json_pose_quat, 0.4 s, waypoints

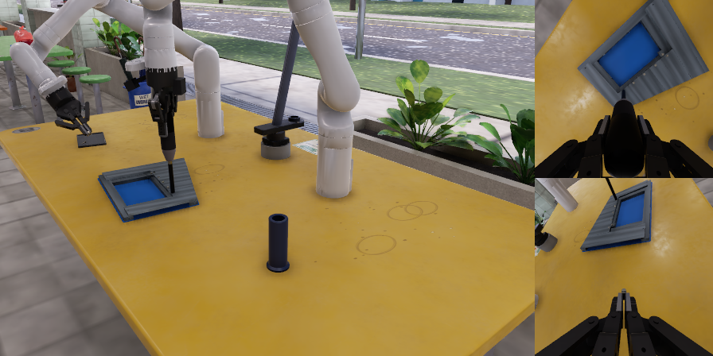R 514 -344 106, -31 65 -69, 92 1 -39, 2. L 437 103 209, 0 -2 -100, -74 -67 1, 37. Camera 914 1144 536, -56 -73 -39, -79 61 0
{"right": {"position": [0.514, -0.344, 0.106], "rotation": [0.377, -0.694, -0.604, -0.107], "gripper": 0.002}, "left": {"position": [0.437, 0.103, 0.209], "rotation": [0.008, 0.914, -0.405, 0.003], "gripper": 0.037}}

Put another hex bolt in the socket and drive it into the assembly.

{"right": {"position": [0.517, -0.337, 0.107], "rotation": [0.386, -0.670, -0.621, -0.126], "gripper": 0.000}, "left": {"position": [0.437, 0.104, 0.204], "rotation": [0.008, 0.914, -0.405, 0.004], "gripper": 0.000}}
